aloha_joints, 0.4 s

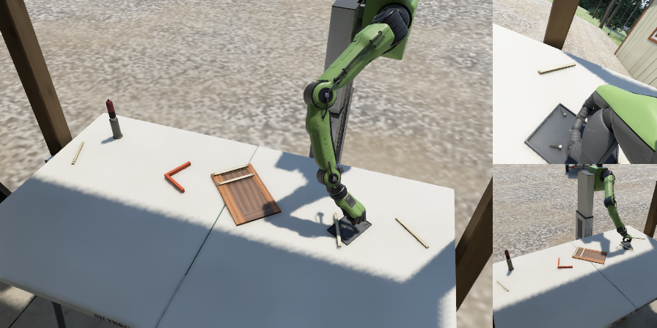R joints -50 51 67 20 66, 131 -524 26, 4 13 -99, 97 -24 1, 0, tips 18 39 106, 20 52 108, 7 44 68, -10 41 60. Torso joints 841. Base. Camera 230 -1633 1197, -33 68 -65, 90 43 -1
[-0.873, 0.885, 1.170, 0.353, 1.160, 0.00, 0.018, 0.039, 0.106, 0.020, 0.052, 0.108, 0.007, 0.044, 0.068, -0.010, 0.041, 0.060, 0.841, 0.000, 0.000, 0.000]

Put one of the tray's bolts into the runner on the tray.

[-0.905, 0.907, 1.179, 0.467, 0.901, 0.00, 0.018, 0.040, 0.105, 0.020, 0.049, 0.106, 0.007, 0.044, 0.069, -0.010, 0.041, 0.060, 0.841, 0.000, 0.000, 0.000]
